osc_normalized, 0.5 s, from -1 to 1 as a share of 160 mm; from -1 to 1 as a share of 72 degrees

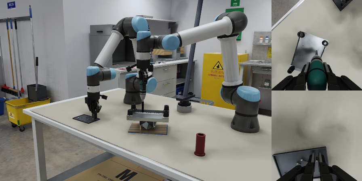R 522 -334 31, 0 0 -100, 9 100 0, 8. L 411 -41 235, 0 -1 -100, -62 -78 1, 35. Camera 1437 778 503, -74 -63 -22, -65 76 0

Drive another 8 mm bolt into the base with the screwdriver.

[0.000, 0.000, -0.028, 0.000, 0.000, 0.000, 0.79, 0.003, 0.000, -0.038, 0.000, 0.000, 0.000, 0.41]
